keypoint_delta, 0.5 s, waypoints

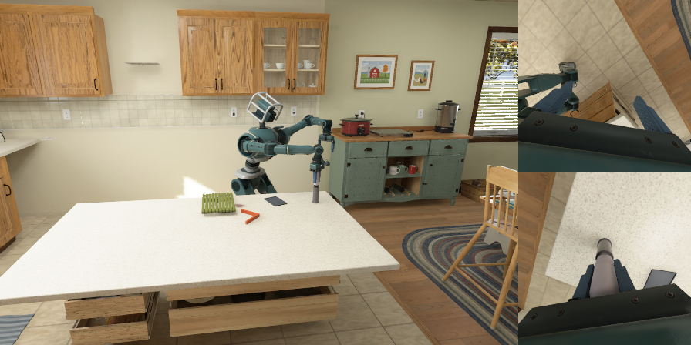R 378 654 2014, 0 100 0, -64 0 -77, 33. L 536 561 2528, -1 100 0, 73 0 -68, 110. Base. Camera 1568, 0 29 96, 100 0 0

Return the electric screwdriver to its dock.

R500500499518500522481500478 L500500500 B500500500
